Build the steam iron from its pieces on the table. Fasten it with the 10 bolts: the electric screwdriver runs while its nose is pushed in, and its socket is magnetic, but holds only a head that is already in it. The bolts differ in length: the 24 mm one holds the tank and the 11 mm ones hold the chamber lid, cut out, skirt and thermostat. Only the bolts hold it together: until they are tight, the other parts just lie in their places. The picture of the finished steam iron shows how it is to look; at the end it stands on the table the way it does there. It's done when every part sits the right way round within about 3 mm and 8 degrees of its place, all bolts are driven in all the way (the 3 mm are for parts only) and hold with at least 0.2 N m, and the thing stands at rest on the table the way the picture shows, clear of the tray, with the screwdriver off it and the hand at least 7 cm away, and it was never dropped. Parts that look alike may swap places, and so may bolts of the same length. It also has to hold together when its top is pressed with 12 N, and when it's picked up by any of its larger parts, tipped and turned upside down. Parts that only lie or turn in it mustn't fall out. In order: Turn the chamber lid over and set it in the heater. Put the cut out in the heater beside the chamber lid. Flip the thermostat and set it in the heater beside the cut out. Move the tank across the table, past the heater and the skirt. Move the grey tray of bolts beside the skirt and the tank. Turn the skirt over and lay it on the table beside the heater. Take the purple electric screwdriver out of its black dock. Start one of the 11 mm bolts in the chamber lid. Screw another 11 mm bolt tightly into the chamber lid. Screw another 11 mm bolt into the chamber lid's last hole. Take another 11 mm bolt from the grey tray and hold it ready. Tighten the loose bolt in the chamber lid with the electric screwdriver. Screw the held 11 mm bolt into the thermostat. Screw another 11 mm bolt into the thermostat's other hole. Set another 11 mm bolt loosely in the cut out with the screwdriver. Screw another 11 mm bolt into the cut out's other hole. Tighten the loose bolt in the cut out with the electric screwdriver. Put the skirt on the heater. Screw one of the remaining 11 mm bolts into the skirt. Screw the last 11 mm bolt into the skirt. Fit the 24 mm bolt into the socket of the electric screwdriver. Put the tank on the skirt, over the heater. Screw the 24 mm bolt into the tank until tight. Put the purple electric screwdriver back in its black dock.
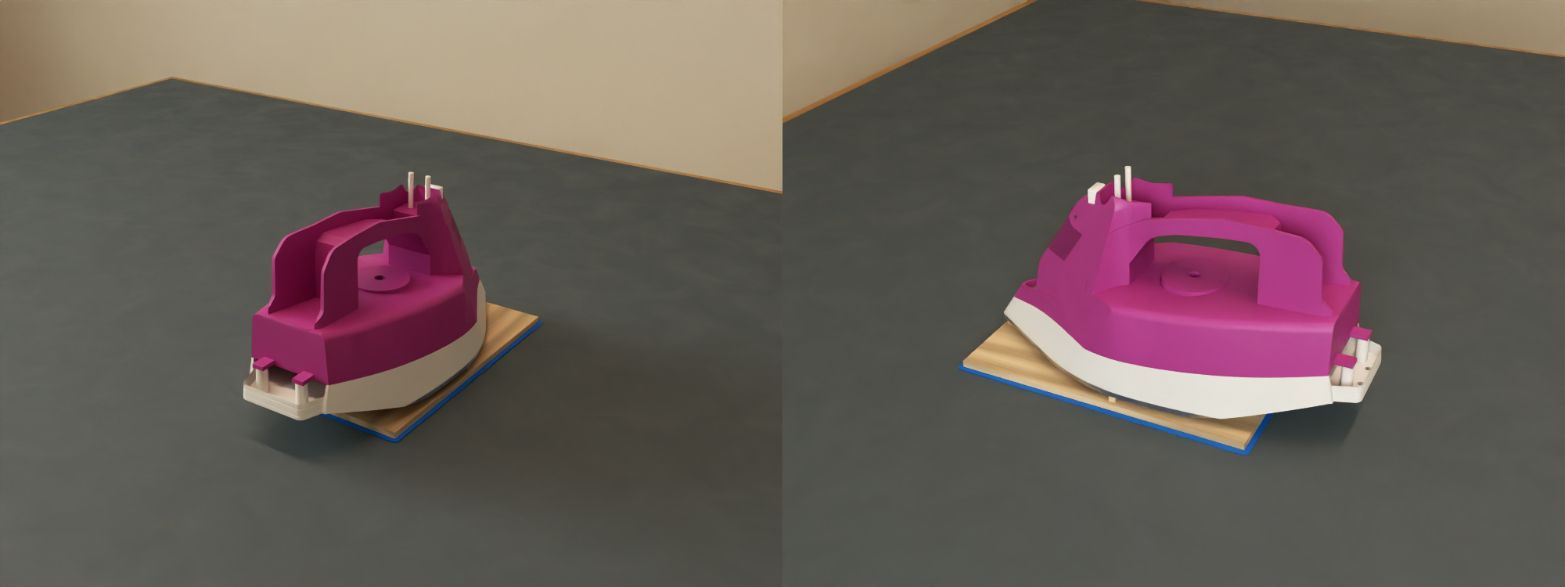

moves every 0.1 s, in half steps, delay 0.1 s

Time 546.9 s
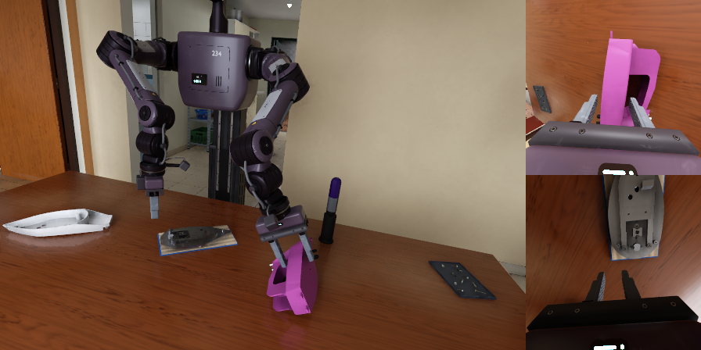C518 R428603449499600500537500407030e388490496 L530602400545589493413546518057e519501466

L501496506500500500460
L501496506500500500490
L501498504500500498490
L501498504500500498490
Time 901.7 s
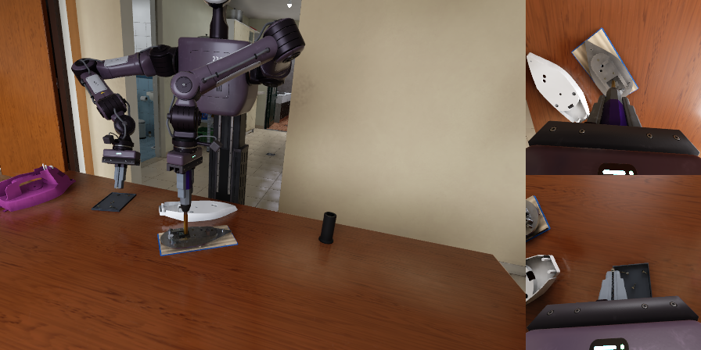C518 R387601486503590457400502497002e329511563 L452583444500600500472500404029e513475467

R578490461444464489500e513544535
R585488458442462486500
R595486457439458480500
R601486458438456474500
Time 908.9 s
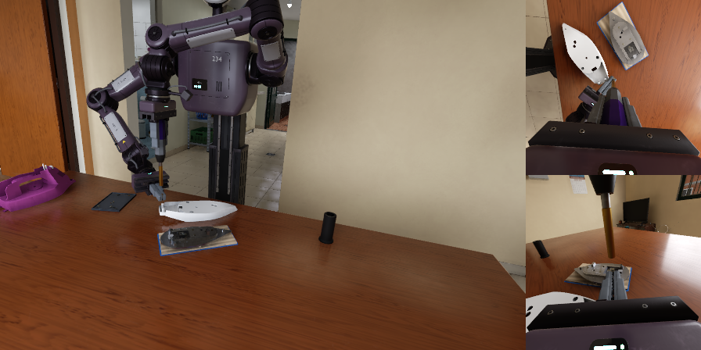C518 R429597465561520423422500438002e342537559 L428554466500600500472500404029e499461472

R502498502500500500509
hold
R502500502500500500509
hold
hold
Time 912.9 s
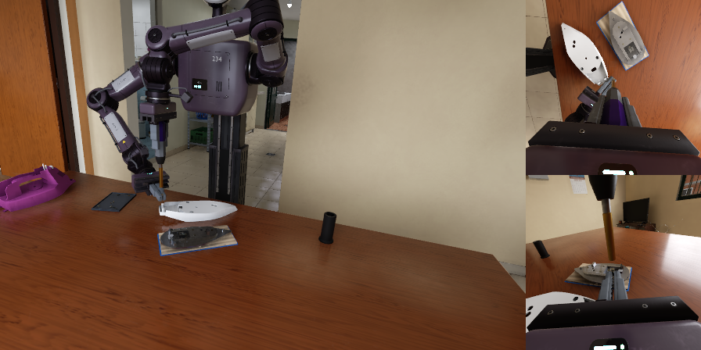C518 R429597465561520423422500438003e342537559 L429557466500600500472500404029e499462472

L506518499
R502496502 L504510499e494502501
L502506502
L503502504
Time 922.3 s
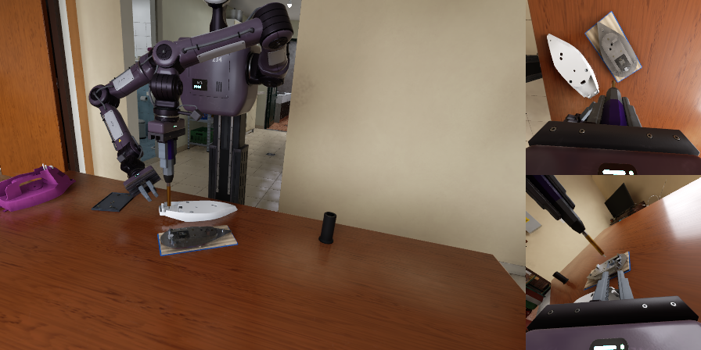C518 R418600473560522423429559462015e339535568 L439566452500600500472500404029e505467469

R464510519584530448500 L542534450
R464510517582536449497e481460509 L528536470
R464508519580544451500 L515532488
R464508519578550453500 L504522497
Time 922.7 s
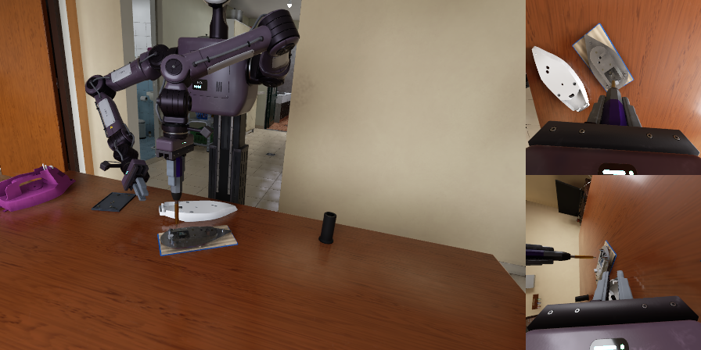C518 R410603477555546430458587525014e334526573 L447575442500600500472500404029e509470468

R462508521575554458500
R461508521573558460497
R462508519572564462500
R464508519568570465505
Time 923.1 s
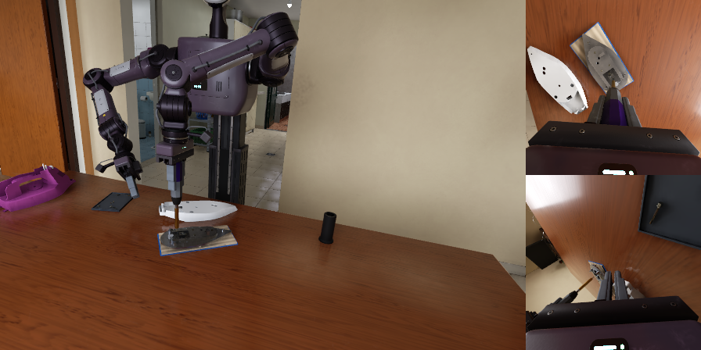C518 R401605481545567441507563578005e331519575 L447577442500600500472500404029e509472467

R462506519566574469500 L504498501
R461506521563578473504
R461506521560580478500
R462506521556584480500e500508472
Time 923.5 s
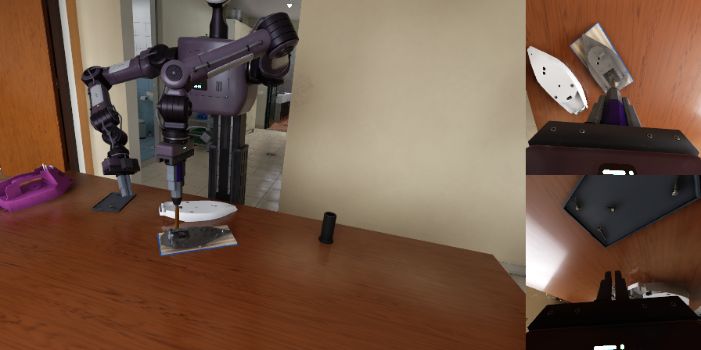C518 R392606486533584456563515576010e330517574 L447577442500600500472500404029e509472467

R462506521554588485500
R462506519551592489500
R462504521546592494500
R463504523542594498500
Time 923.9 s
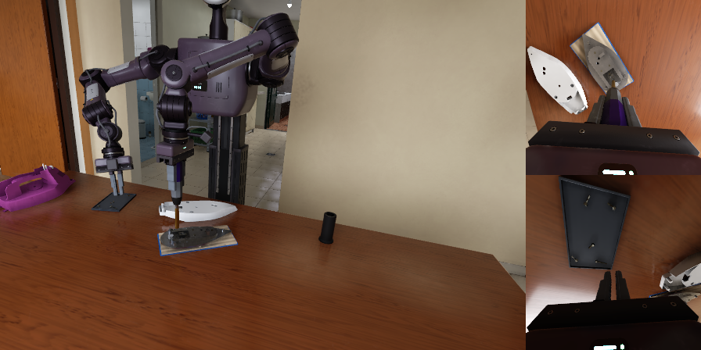C518 R383608489518595474597486519008e331519569 L447577442500600500472500404029e509473467

R461504521539596503500
R462508519533594508500
R470516518530584510500e513512450
R480522515521564509500e507494451
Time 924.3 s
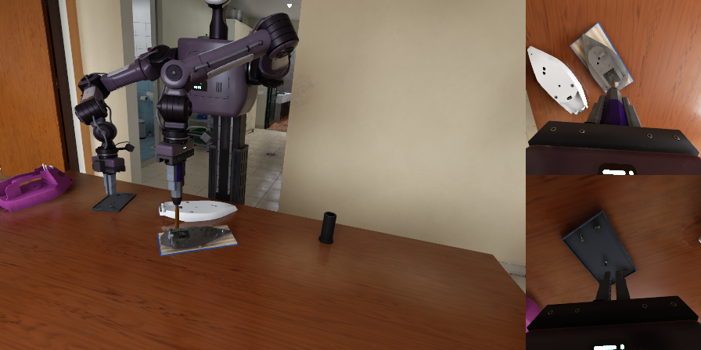C518 R374609494504600493586493449008e333525562 L447577442500600500472500404029e509473467

R491528509511532505500
R499526506
R503512504500500500500
hold
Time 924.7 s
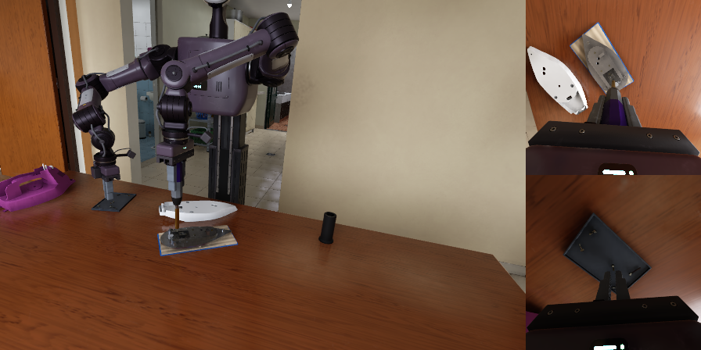C518 R371615495500600500573500431008e334524556 L447577442500600500472500404029e509472467

hold
hold
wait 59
R502504502500498500500 L502500502
R502514502500494502500 L502510502
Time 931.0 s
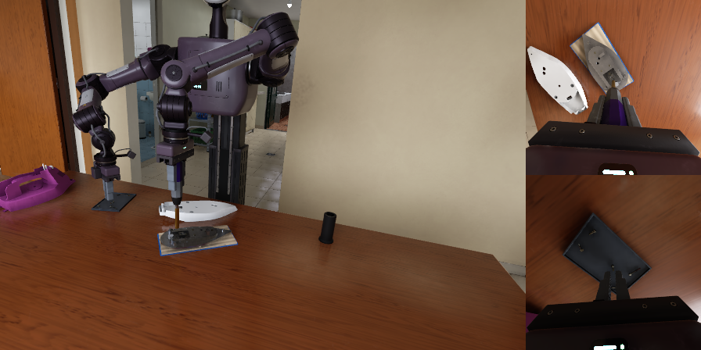C518 R372615495500600500573500432008e334525556 L447577442500600500472500404029e509472467

R502522502498490502500 L504516501
R502520500 L504514501
R502514502500498500492 L502508502
L502504502
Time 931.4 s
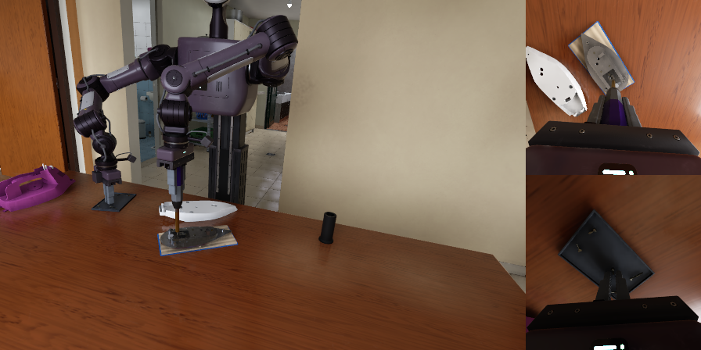C518 R372619495499600499576500435008e335526556 L447580442500600500472500404029e508474467

R502500502 L502502502
L502502502
L502502502
hold
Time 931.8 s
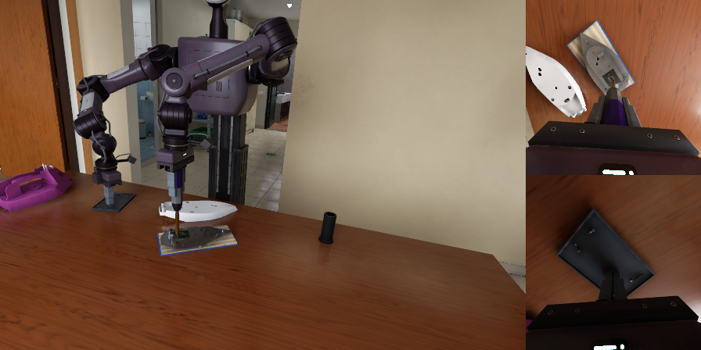C518 R372620495500600500576500435002e335526556 L447582442500600500472500404029e508475467

hold
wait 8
R500492502 L502498502
R502480502 L502500502
R502472500 L502502502
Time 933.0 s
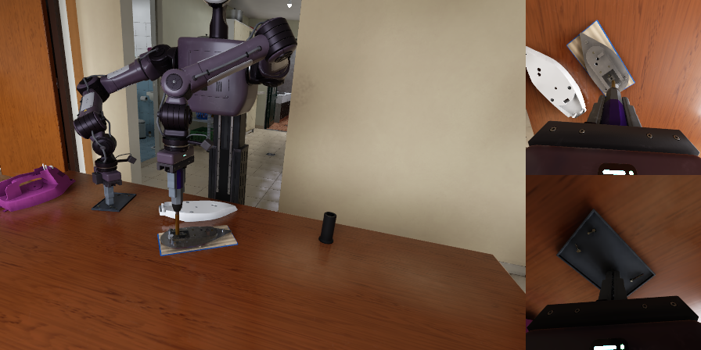C518 R372620495499600500576500435002e335526556 L447582442500600500472500404029e508475466

R502472502e495486493
R502476502 L502500502
R500480502 L502500502
R502486502 L502500502
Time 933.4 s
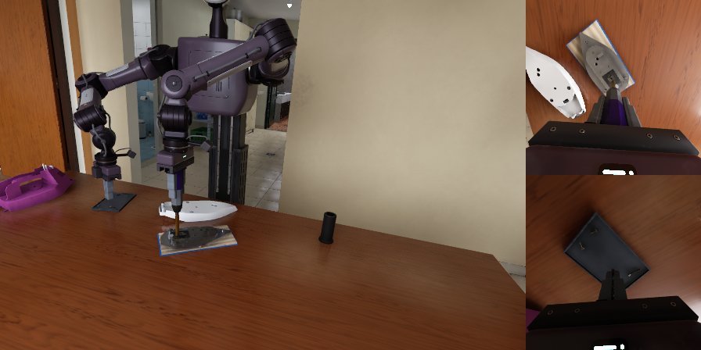C518 R372614495499600499576500435002e334524555 L447583442500600500472500404029e508476466

R502492502
hold
hold
hold
hold
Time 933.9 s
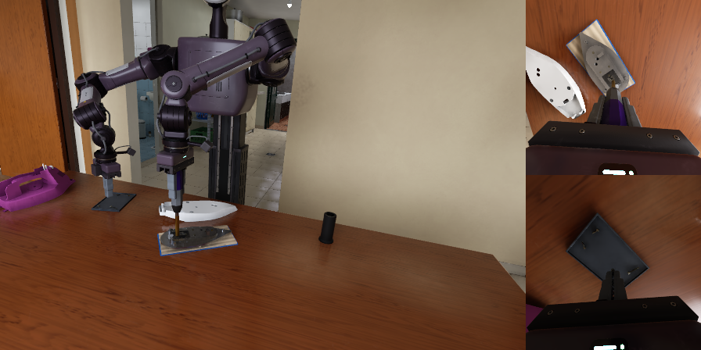C518 R372612495499600500576500435002e334523555 L447583442500600500472500404029e508476466

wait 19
R502492502 L502500502
R502474502 L502502502
R508456497497508496500e490476497 L502504502
R526446486488522487500 L502506502
R540452481483532480500 L502506502
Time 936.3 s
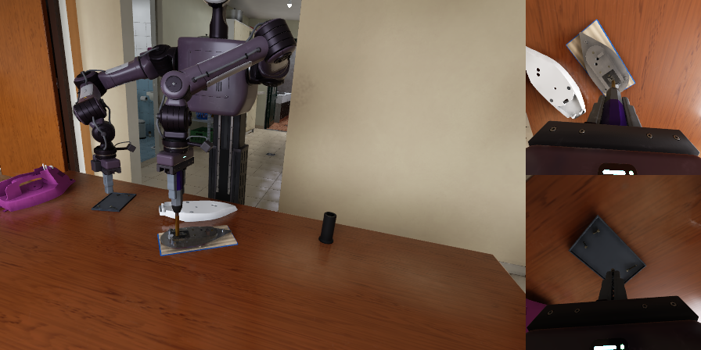C518 R372607495501600499575499434002e333520556 L447583442500600500472500404029e508476466

R538474483485530480500 L502506502
R530492486489526481500
R528498486490524483500
R528498486488524483500
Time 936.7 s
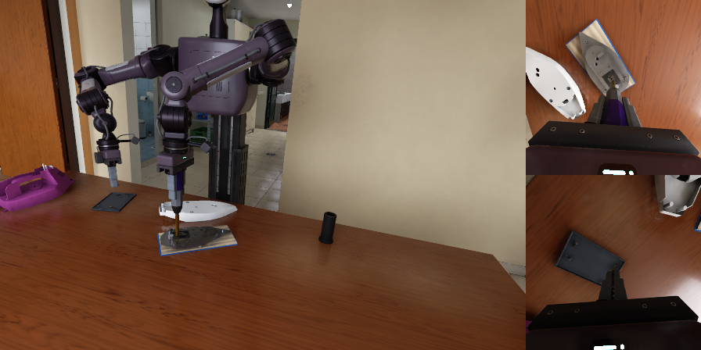C518 R380601491513598487557482420002e331518561 L447584442500600500472500404029e507476466

R531496488488524483500e506522529
R532496486487524482500e517550540
R534498485489526479500e528566547
R534496485491526477500e537570550
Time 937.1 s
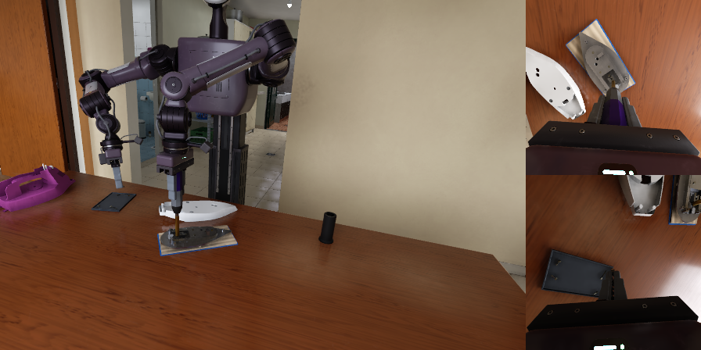C518 R386601488522594475538468413002e332522568 L447584442500600500472500404029e507477466

R536496485491528475500e541566549
R536498483489530475500e543558547
R547494477487536463500e558566555
R566492469487546445500e588582567 L502506502
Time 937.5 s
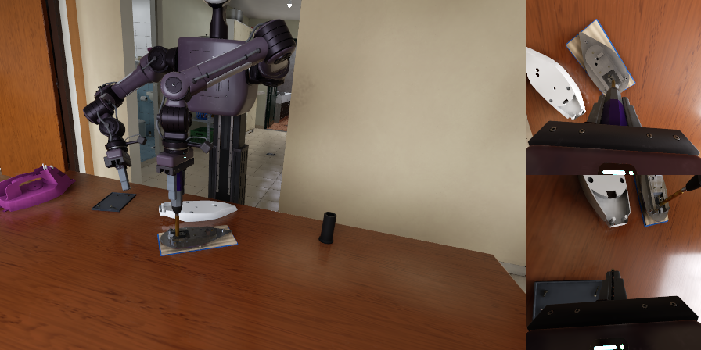C518 R393600484533587462512457411002e340536579 L447584442500600500472500404029e507477466

R578490465489552431500e618590569
R582488465490552425500e643586559
R580488465493546420500e663578539
R578488465497538418500e675564511
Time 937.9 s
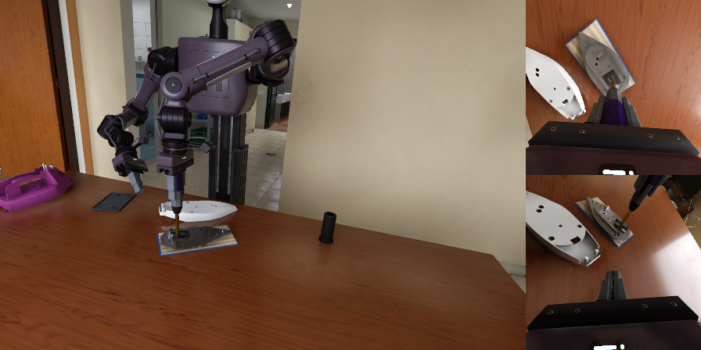C518 R409598477552561440458458420002e365554593 L447584442500600500472500404029e507477466

R574488466498530422500e670546485
R568490465497522432500e643528467 L502506502
R554492468499514450500e608516459
R537498473501506476500e567508461
